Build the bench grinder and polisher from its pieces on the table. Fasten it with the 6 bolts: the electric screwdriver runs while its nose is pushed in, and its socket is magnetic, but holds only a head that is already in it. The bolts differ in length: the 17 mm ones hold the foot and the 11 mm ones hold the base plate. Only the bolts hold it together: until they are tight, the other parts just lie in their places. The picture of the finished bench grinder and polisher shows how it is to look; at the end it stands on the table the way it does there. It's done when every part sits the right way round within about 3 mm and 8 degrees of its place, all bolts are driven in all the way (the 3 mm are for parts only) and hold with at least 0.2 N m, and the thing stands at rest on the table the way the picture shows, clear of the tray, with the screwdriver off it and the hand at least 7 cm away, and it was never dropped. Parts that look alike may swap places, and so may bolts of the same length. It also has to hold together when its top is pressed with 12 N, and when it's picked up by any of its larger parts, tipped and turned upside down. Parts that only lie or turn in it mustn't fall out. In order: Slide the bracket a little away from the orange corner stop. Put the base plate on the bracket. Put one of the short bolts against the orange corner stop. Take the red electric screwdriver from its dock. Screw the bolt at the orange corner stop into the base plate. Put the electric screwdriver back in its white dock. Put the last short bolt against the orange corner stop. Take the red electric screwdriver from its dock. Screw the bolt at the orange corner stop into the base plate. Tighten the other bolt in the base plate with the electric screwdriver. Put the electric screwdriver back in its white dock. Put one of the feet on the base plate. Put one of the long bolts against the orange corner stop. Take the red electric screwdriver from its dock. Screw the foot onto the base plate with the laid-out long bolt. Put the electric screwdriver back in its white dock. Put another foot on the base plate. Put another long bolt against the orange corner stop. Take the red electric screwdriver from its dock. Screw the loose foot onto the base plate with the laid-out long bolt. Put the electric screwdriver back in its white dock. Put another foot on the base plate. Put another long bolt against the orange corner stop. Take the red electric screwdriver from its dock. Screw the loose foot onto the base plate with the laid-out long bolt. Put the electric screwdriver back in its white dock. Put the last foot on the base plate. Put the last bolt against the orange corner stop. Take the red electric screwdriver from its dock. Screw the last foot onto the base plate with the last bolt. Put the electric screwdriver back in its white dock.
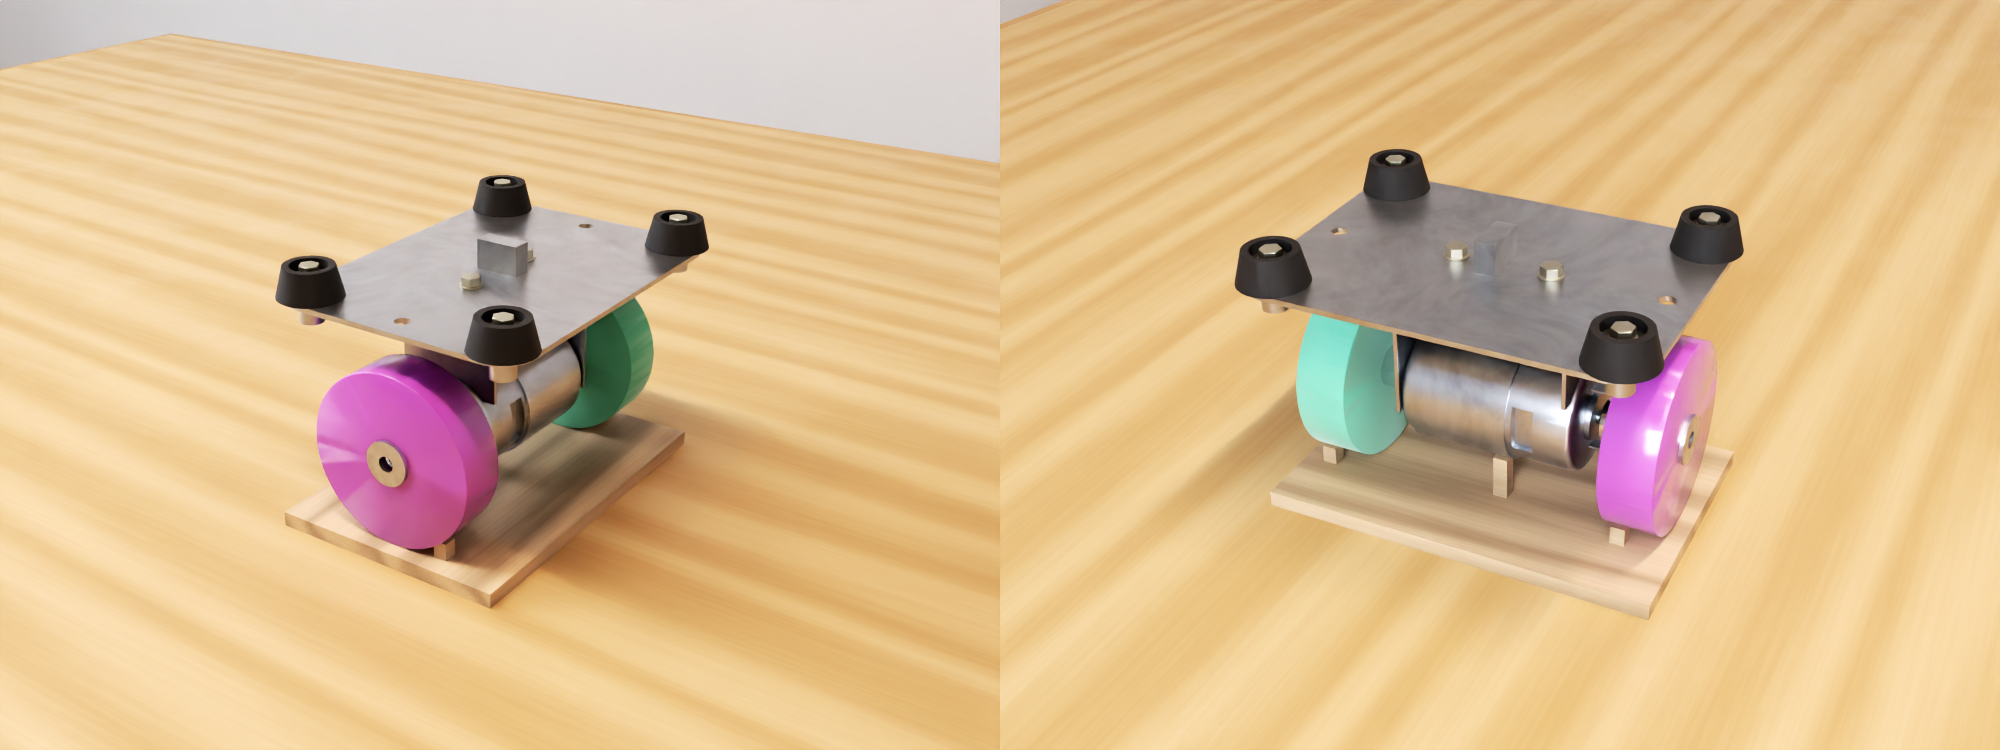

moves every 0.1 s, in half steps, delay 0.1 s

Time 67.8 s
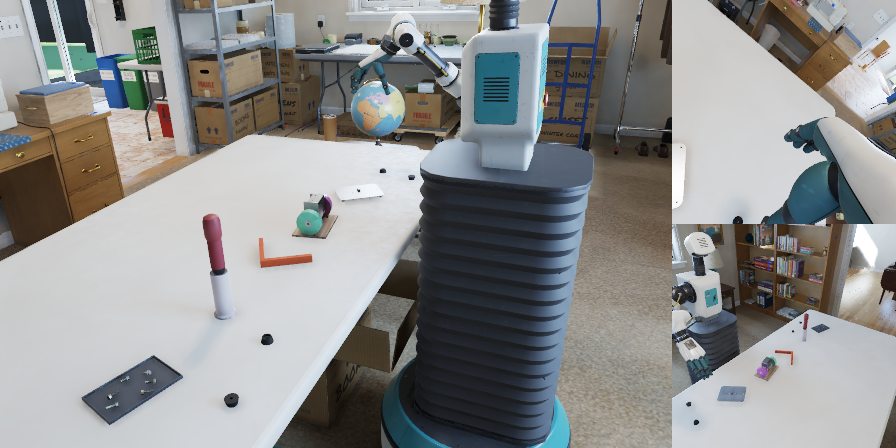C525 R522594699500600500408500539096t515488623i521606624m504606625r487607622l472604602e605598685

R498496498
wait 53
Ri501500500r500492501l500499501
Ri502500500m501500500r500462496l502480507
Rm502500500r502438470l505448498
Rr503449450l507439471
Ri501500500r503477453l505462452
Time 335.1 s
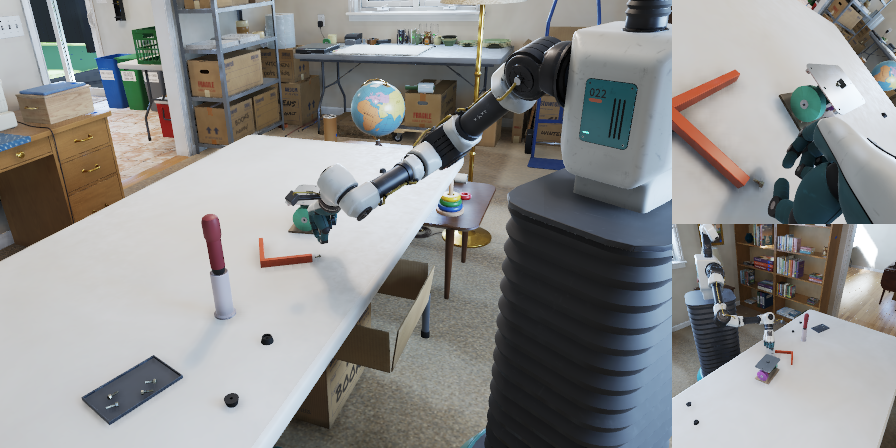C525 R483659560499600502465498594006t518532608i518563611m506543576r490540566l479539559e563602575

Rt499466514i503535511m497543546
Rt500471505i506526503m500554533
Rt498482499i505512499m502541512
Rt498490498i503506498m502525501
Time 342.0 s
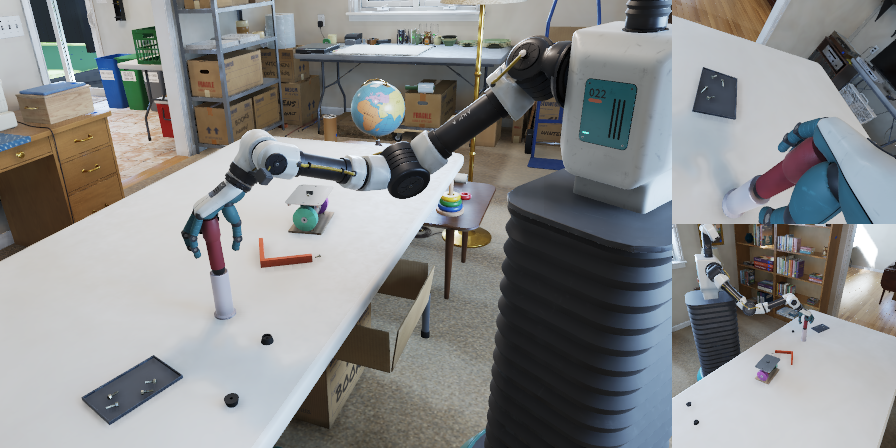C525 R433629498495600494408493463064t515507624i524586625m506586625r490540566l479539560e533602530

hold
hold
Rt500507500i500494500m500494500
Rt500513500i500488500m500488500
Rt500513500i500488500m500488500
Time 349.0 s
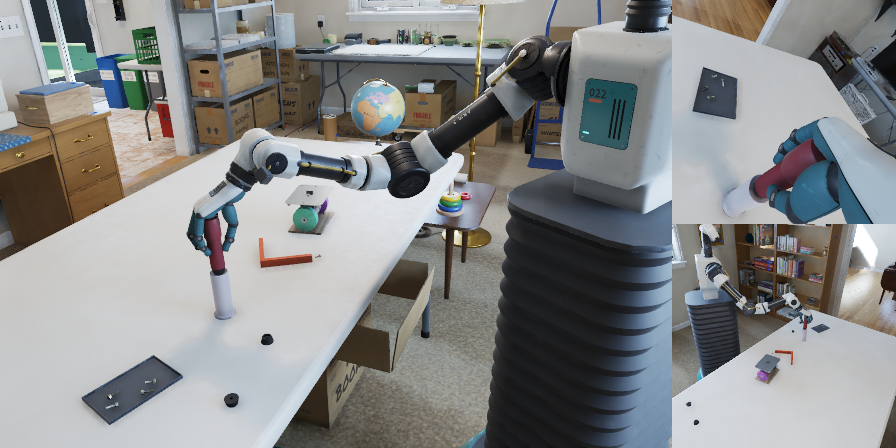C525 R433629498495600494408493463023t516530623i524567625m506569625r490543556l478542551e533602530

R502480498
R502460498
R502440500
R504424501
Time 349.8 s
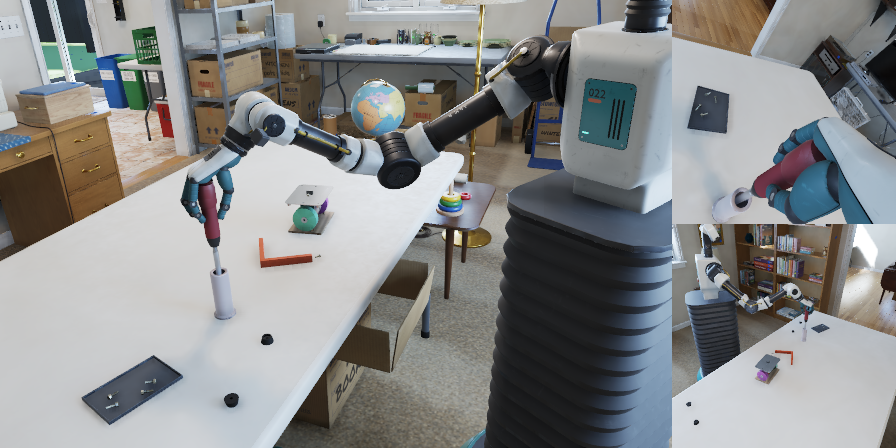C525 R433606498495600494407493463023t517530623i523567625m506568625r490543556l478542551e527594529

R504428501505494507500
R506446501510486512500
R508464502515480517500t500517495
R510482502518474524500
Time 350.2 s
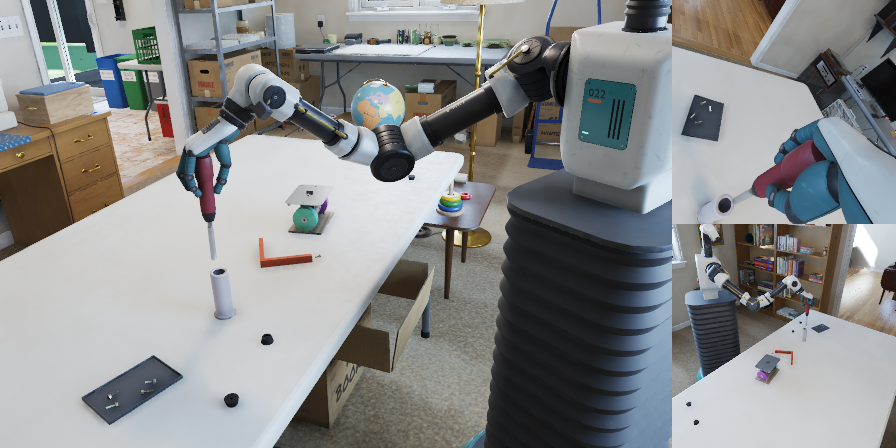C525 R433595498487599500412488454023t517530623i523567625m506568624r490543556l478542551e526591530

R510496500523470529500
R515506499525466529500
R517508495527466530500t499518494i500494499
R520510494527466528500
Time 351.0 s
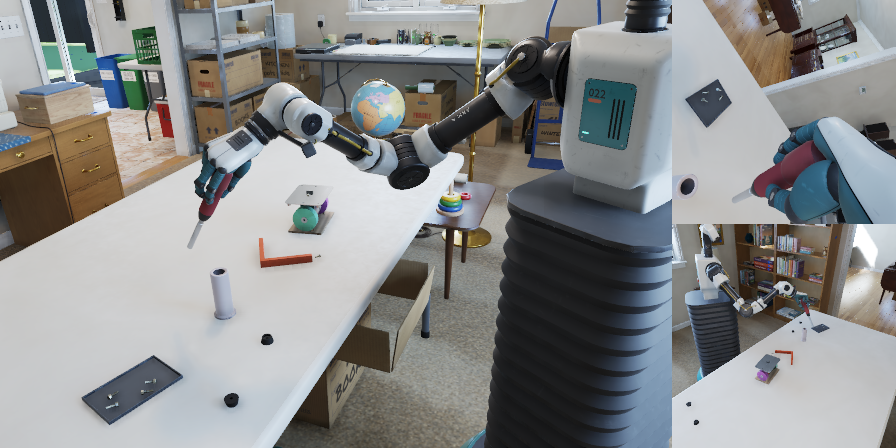C525 R438600497444581517453486413023t517530624i524567625m506568624r490543556l478542551e536602542

R535526487528464524500
R539528488528464524500
R542530486528462524500
R546534485528462524500t498517494
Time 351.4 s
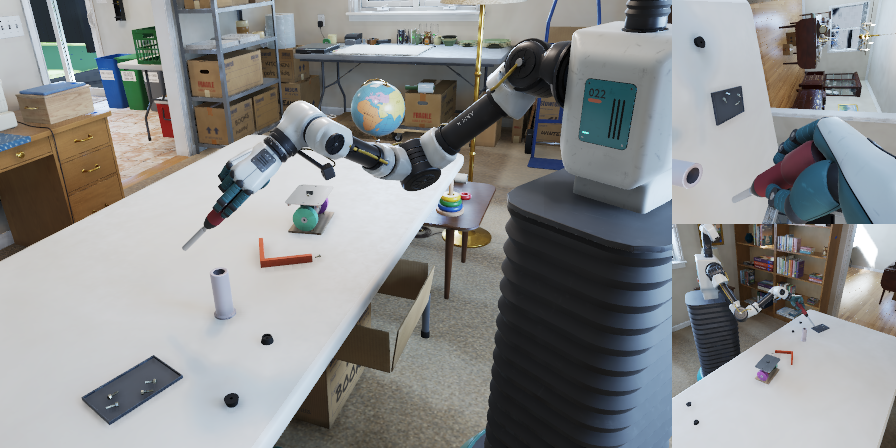C525 R445606494426566515479499402023t517530624i524567625m506568624r490543556l478542551e544606550

R552538484528462522500
R556542485528462522500
R560548488528462522500
R565554491529460520500
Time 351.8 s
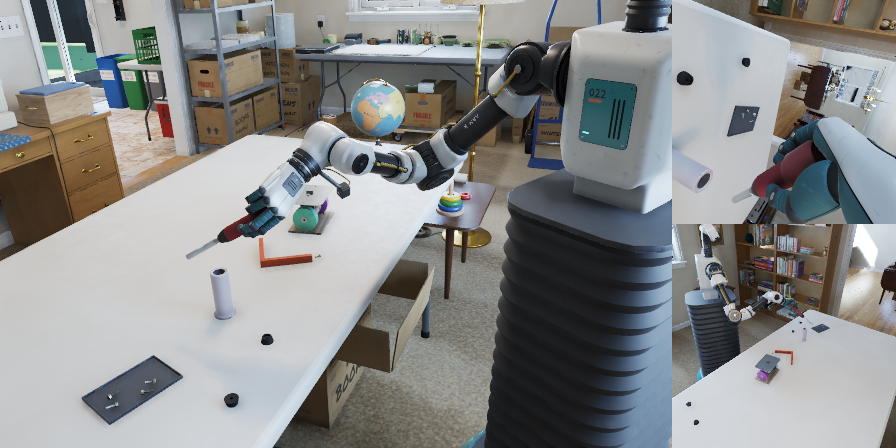C525 R456616491414550505505519402023t517530623i524567625m506568625r490543556l478542551e554609558

R567554491527460520500
R573558494527460520500
R580562498525460517500
R583562503523462515500
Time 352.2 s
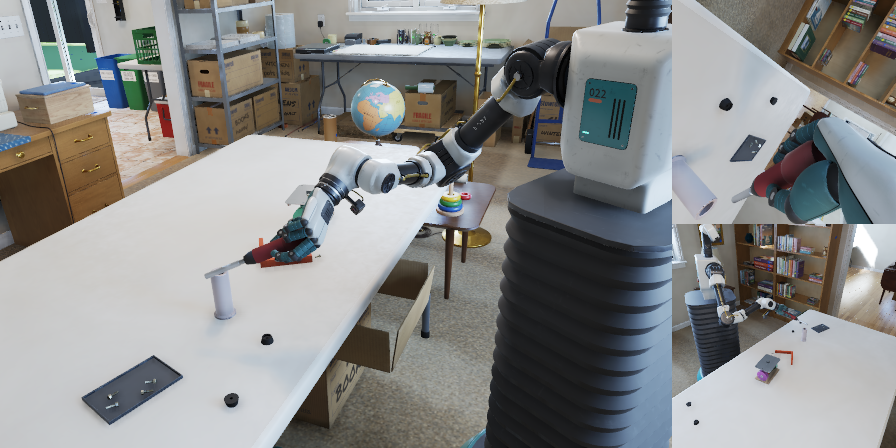C525 R471629489408538487529540413023t517530623i524567625m506569625r490543556l478542551e565610567

R580556506522464515500
R574550509520470512500
R562544508516476509500t498517494
R545532507511482506500m500489495
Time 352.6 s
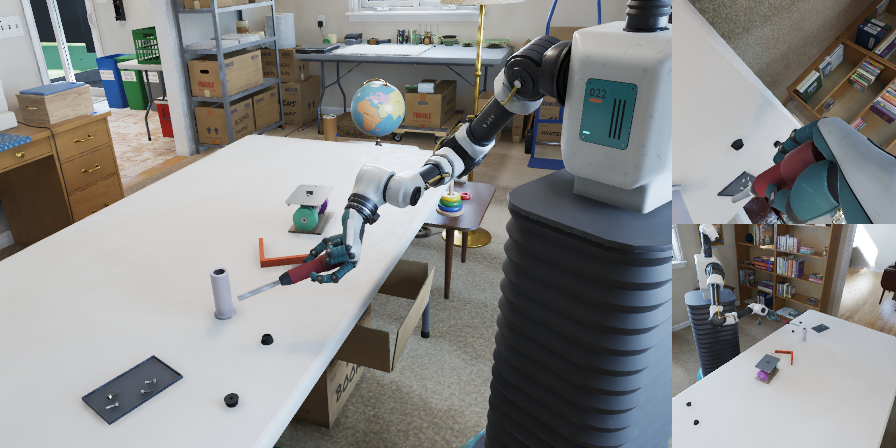C525 R486640490410533472542554428023t517530623i524567625m506569625r490543556l478542551e575608575

R529520506507488504500
R514506501
R504500499500498500500m500488496
hold
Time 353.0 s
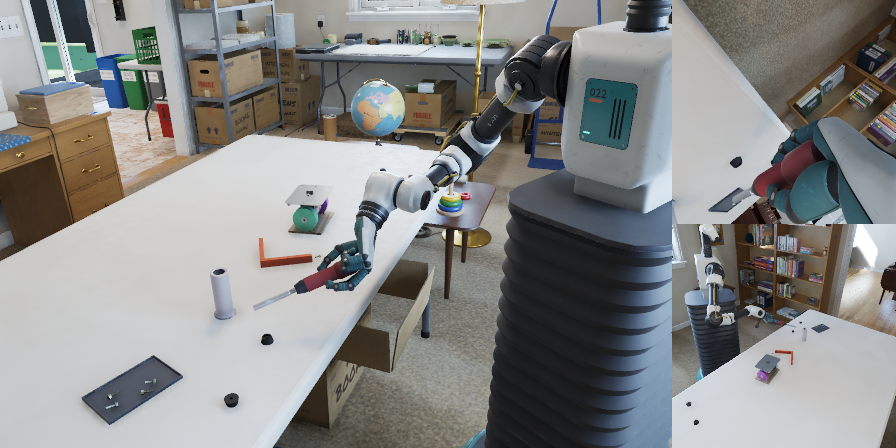C525 R490643491411532468545557432023t517531623i524567625m506569624r490543556l478542551e577607577

hold
hold
Ri498493498
B498499500
B495497500
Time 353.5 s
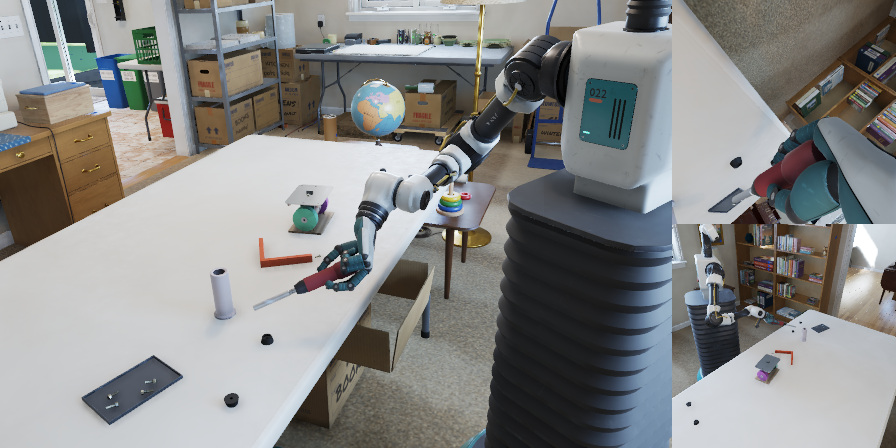C525 R490643491411532468545557432023t516531623i523568625m506569624r490543556l478542551e577606577

B490494500
B484490500
B479487500
B475485500
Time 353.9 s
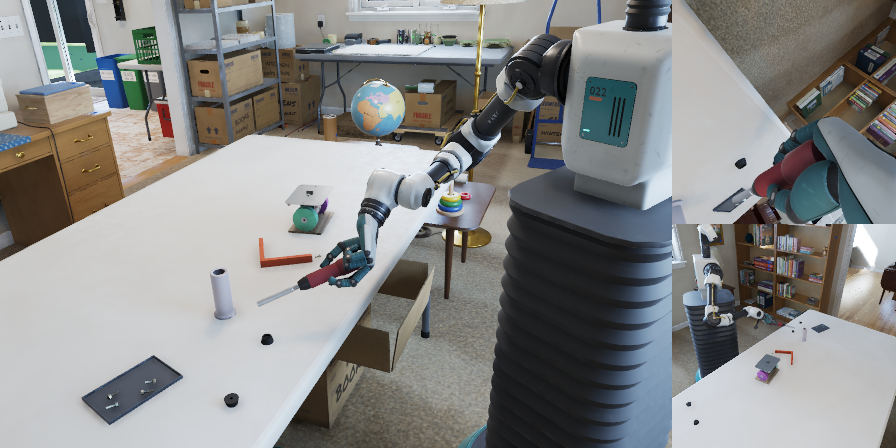C525 R492643498411532468545557432023t516531623i523568625m506569624r490543556l478542551e580606585

B472483500
B468480500
B465478500
B462477501
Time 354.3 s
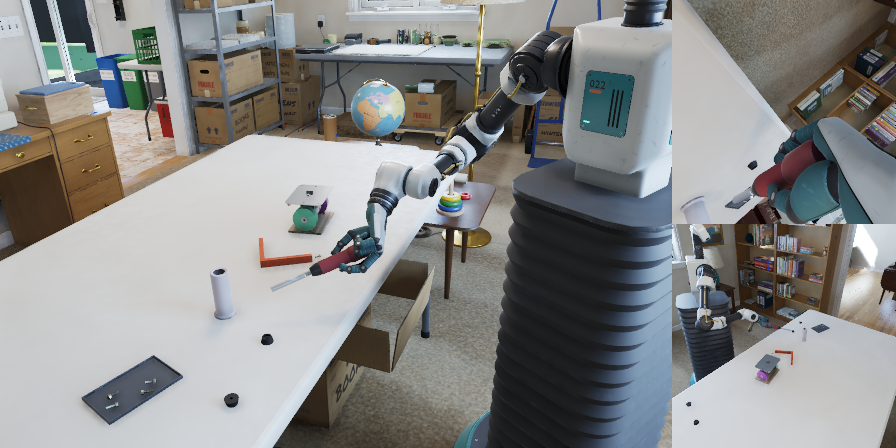C525 R498643513411532468545557432023t516531623i523568625m506569624r490543556l478542551e586606599

B460476501
B458475500
B457473500
B457473500
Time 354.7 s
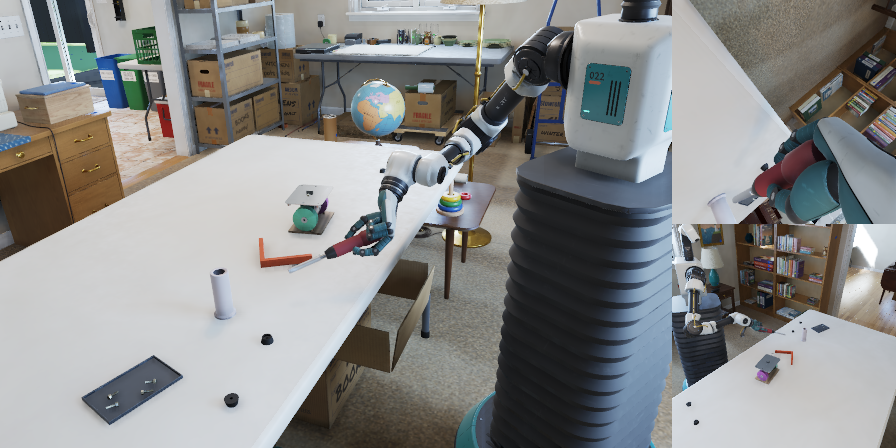C525 R506643532411532468545557432023t516531623i523568625m506569624r490543556l478542551e594606619

B457474500
B458475500
B460476500
B462477500
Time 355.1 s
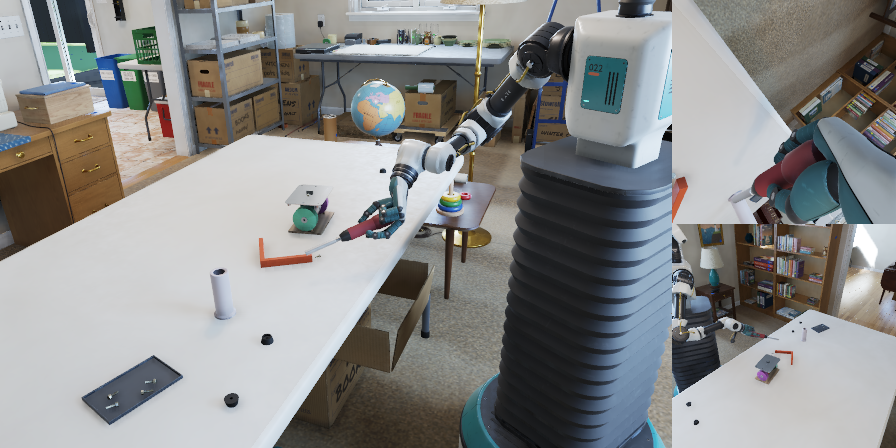C525 R514643553411532468545557432023t516531623i523568625m506569624r490543556l478542551e602606638

B464478501
B467479501
Rm500487495 B471482500
B475485500
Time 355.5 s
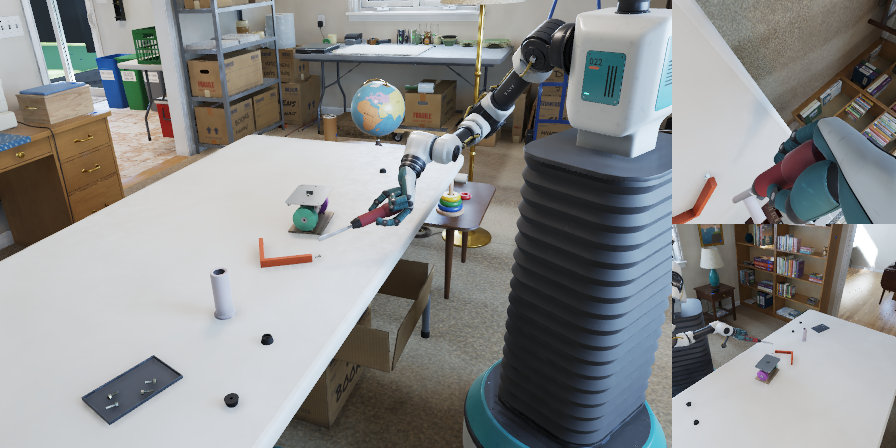C525 R520643568411532467546557432023t516531623i523568625m506569624r490543556l478542551e608606654

B480488500
B484490500
B489493500
B494496500
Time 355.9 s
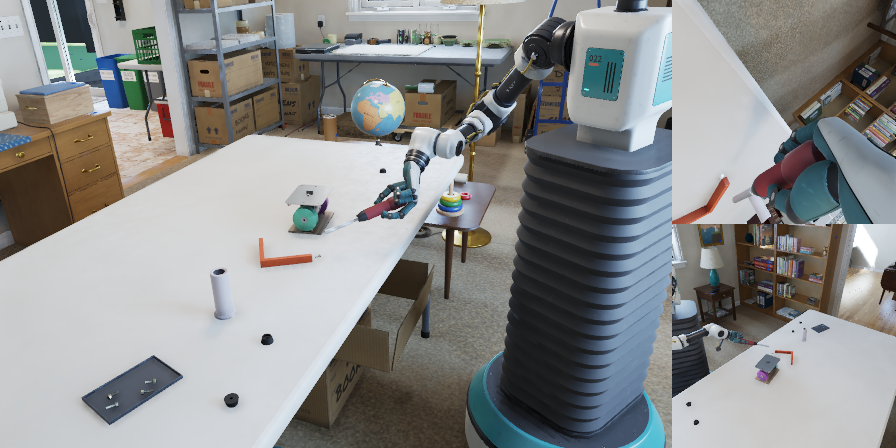C525 R523643576411532467546557432023t516531623i523568625m506569624r490543556l478542551e611607662

hold
hold
Rt498516495
hold
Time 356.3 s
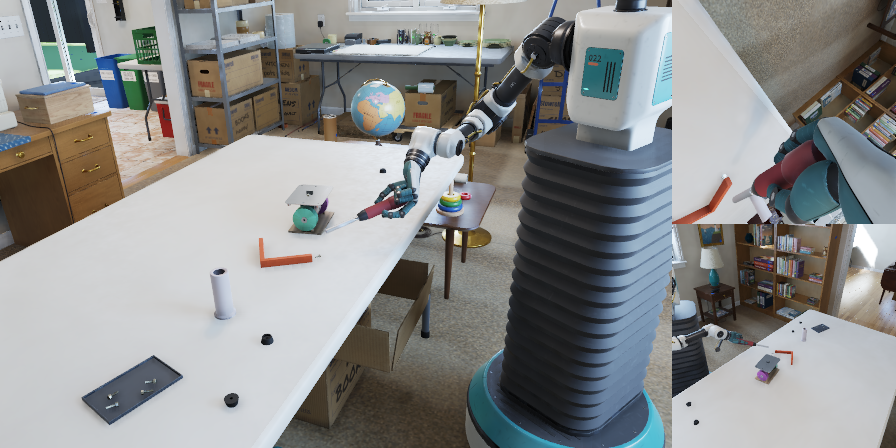C525 R523643576411532468546557432023t516531623i523568625m506569624r490543556l478542551e611606663

Ri499493499
Rt499517494
Rt500517494
Ri499494498
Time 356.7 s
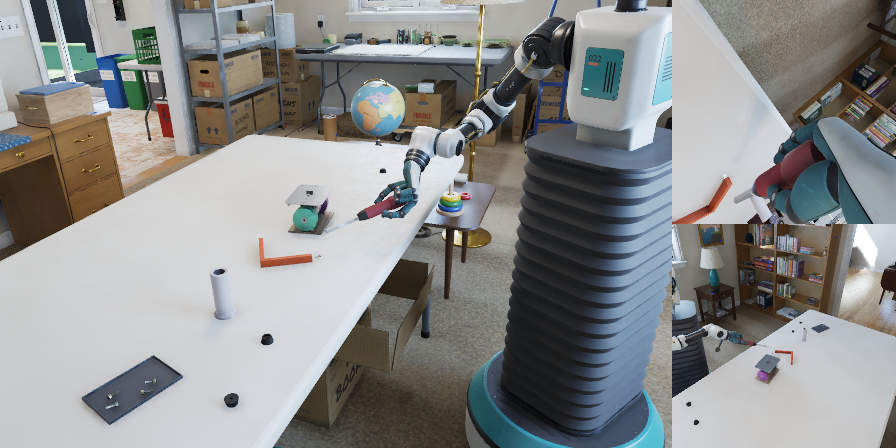C525 R523643577411532467546557432023t516530623i523567626m507569624r490543556l478542551e611606663

hold
hold
hold
hold
R502502498
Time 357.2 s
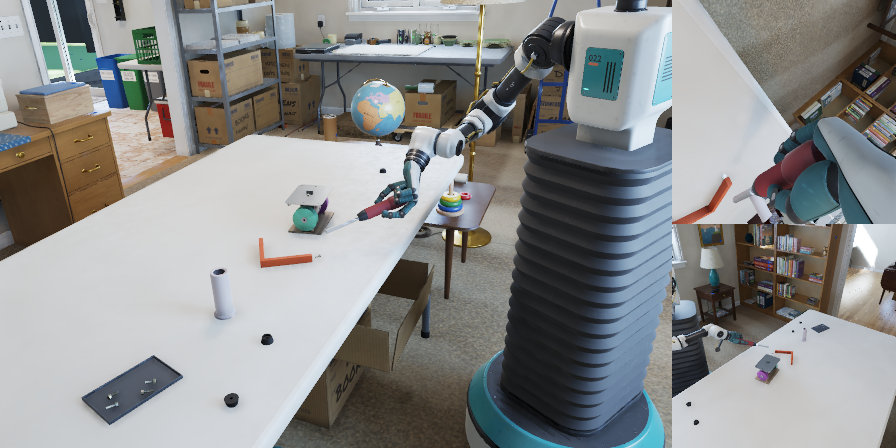C525 R523643576411532467546557432023t516530623i523568625m507569624r490543556l478542551e611606663

R502512498
R503524496502500500500t500516495
R505534497
R505538495
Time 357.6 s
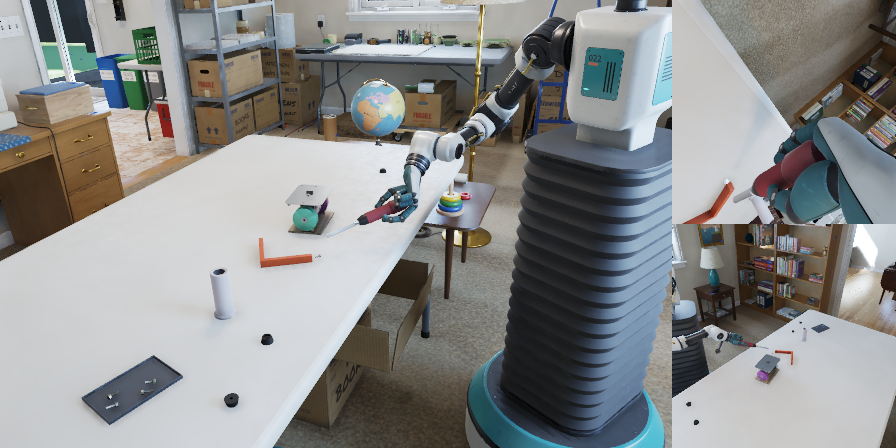C525 R524649576411532468546558432023t516530623i523568625m507569624r490543556l478542551e614611659

R503534495
R503526496
R502516498
R502506498
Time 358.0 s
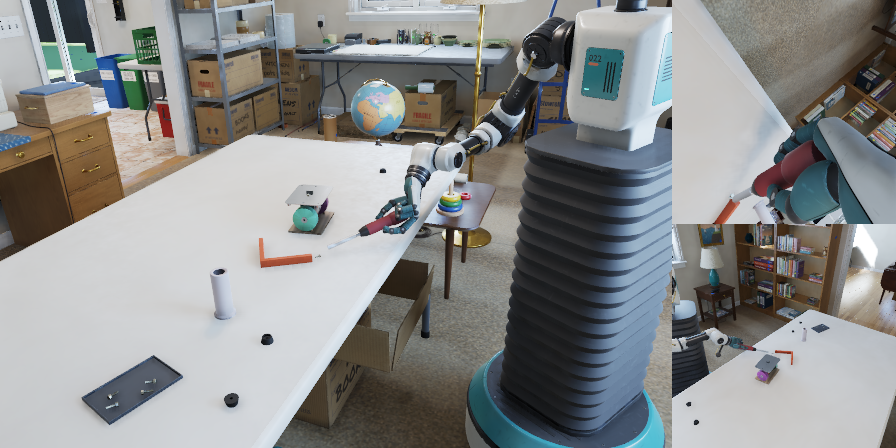C525 R524655576411532468546558432023t516530623i523568625m507569624r490543556l478542551e618615655

hold
hold
Rt500517495
hold
hold
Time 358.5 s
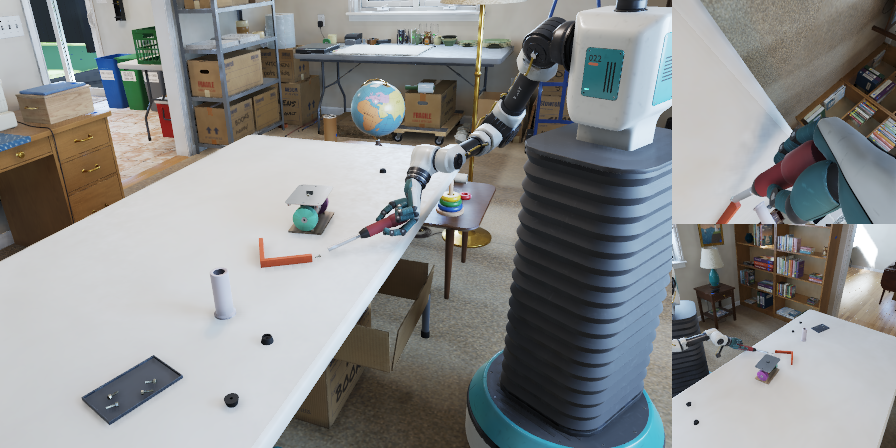C525 R524655576411532468546558432023t516530623i523568625m507569624r490543556l478542551e618615654

hold
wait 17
Rt500517494
R500500498
R498502498
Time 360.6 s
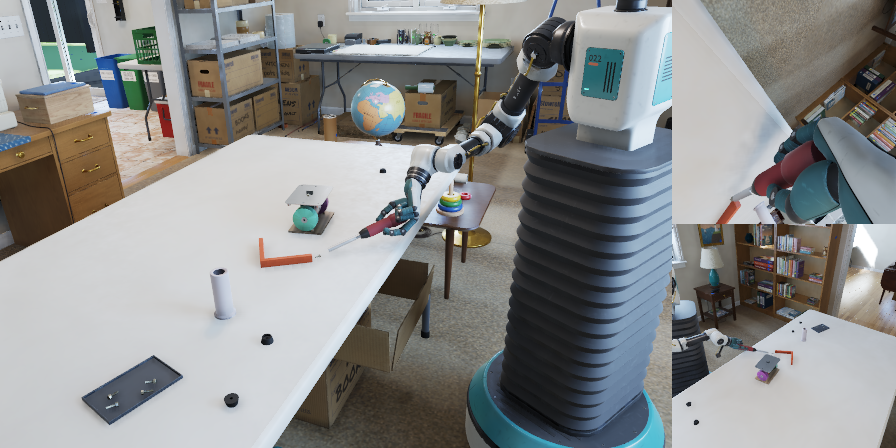C525 R524655576411532468546558432023t517531624i523568625m507569624r490543556l478542551e618615654

R496506497500498502500
R493510496499498504500
R493510496499498504500
R495508497
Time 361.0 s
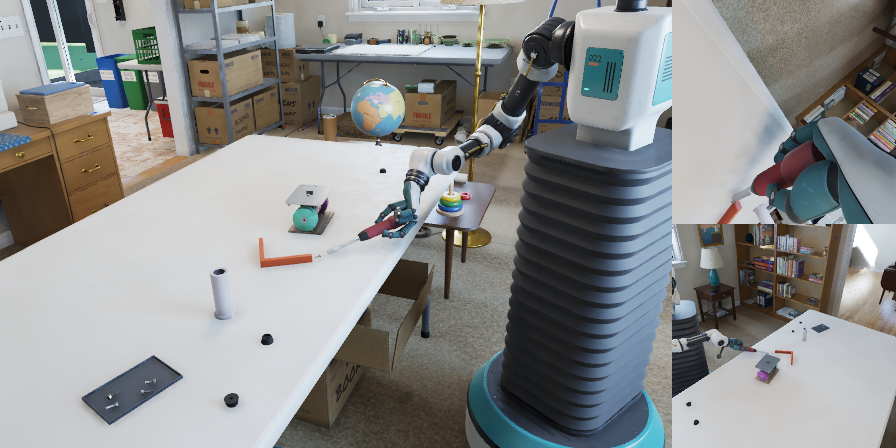C525 R523658576411531467545558433023t517531624i523568625m507569624r490543556l478542551e618616653

R498502500500500502500
hold
hold
R502496498
